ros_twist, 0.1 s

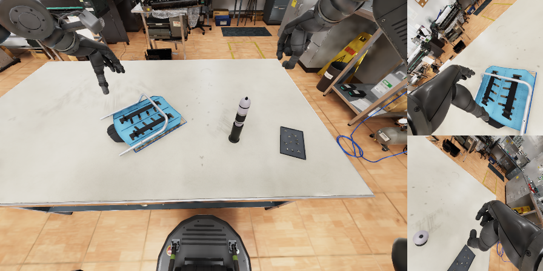R 561 -220 1053, 0 0 -100, 100 0 0, 15, tips 17 26 107, 17 68 108, 6 44 74, -10 40 66, -21 39 59. L 560 299 1003, 0 0 -100, -100 1 0, 96, tips 15 12 123, 21 -106 124, 4 -107 125, -12 -107 121, -28 -104 102. Base. Camera 157 1 1252, 59 1 -81, 1 -100 0

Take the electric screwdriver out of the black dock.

right_twist: {linear: {x: -0.010, y: -0.060, z: -0.041}, angular: {x: -0.01, y: 0.01, z: 0.09}}
right_gripper: {position: 0.007}
right_thumb: {thumb_x: -0.010, thumb_y: -0.032, thumb_z: 0.000}
right_index: {index_x: -0.010, index_y: 0.061, index_z: -0.010}
right_middle: {middle_x: 0.000, middle_y: 0.000, middle_z: 0.000}
right_ring: {ring_x: 0.000, ring_y: 0.000, ring_z: 0.000}
right_little: {little_x: 0.000, little_y: 0.000, little_z: 0.000}
left_twist: {linear: {x: 0.078, y: -0.089, z: 0.023}, angular: {x: 0.18, y: -0.20, z: -0.67}}
left_gripper: {position: 0.096}
left_thumb: {thumb_x: 0.000, thumb_y: 0.000, thumb_z: 0.000}
left_index: {index_x: 0.000, index_y: 0.000, index_z: 0.000}
left_middle: {middle_x: 0.000, middle_y: 0.000, middle_z: 0.000}
left_ring: {ring_x: 0.000, ring_y: 0.000, ring_z: 0.000}
left_little: {little_x: 0.000, little_y: 0.000, little_z: 0.000}
cmd_vel: {linear: {x: 0.000, y: 0.000}, angular: {z: 0.00}}
